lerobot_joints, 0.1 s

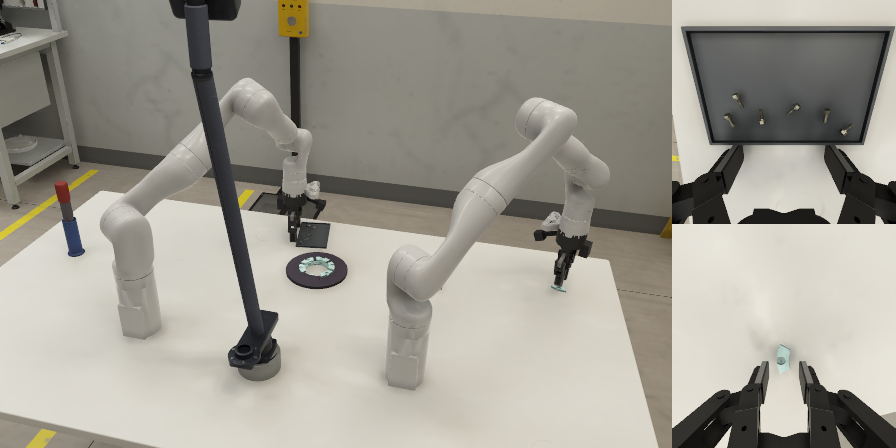R joints -42 52 -4 75 4 53 105, 509 -699 48, 0 0 -100, 93 -38 0, 34. L joints 37 57 26 75 -27 53 75, 599 98 12, 0 1 -100, -99 -17 0, 85. Camera -1001 -411 991, 85 20 -49, 24 -97 2
{"right_j1.pos": -41.9, "right_j2.pos": 52.1, "right_j3.pos": -4.3, "right_j4.pos": 75.1, "right_j5.pos": 4.2, "right_j6.pos": 53.1, "right_j7.pos": 104.6, "right_grip.pos": 40, "left_j1.pos": 36.6, "left_j2.pos": 57.3, "left_j3.pos": 26.0, "left_j4.pos": 75.4, "left_j5.pos": -26.9, "left_j6.pos": 53.5, "left_j7.pos": 75.5, "left_grip.pos": 100}

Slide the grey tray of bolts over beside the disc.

{"right_j1.pos": -41.9, "right_j2.pos": 52.1, "right_j3.pos": -4.4, "right_j4.pos": 75.1, "right_j5.pos": 4.2, "right_j6.pos": 53.1, "right_j7.pos": 104.6, "right_grip.pos": 40, "left_j1.pos": 37.3, "left_j2.pos": 59.0, "left_j3.pos": 25.0, "left_j4.pos": 70.7, "left_j5.pos": -26.0, "left_j6.pos": 55.9, "left_j7.pos": 75.5, "left_grip.pos": 100}
